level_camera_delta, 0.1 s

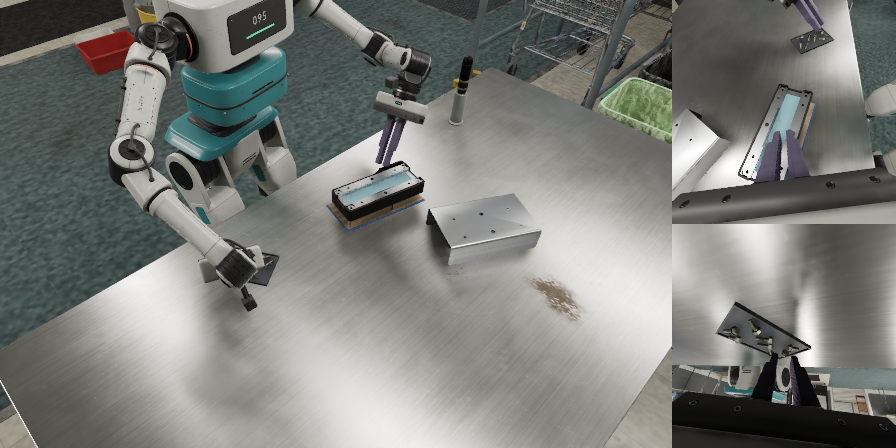R -251 946 841, -27 66 70, -93 0 -36, 22. L 134 862 1112, -28 84 -46, -85 1 53, 10. Base. Camera 1745, 1 70 71, 100 -1 0

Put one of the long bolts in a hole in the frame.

R496511511500501500500 B500500500
